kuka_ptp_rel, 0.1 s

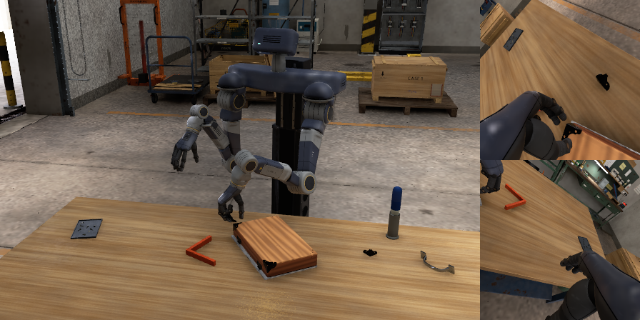R joints 15 5 20 142 21 -114 -22, 321 -283 169, 0 0 -100, 100 0 0, 96, tips 15 -12 123, 21 106 124, 4 106 125, -13 107 122, -28 104 102. L joints 3 39 -24 81 31 -101 -45, 499 70 86, -6 29 -95, -29 91 30, 29, tips 15 -24 125, 24 -68 126, 7 -69 125, -10 -40 66, -21 -39 60. Torso joints 556. Base. Camera 1891 978 946, -79 -50 -35, -53 85 -1

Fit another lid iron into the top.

L: PTP_REL {A1 -0.10, A2 0.44, A3 0.12, A4 0.45, A5 0.19, A6 -0.78, A7 0.41}
L: GRIP(28.5)
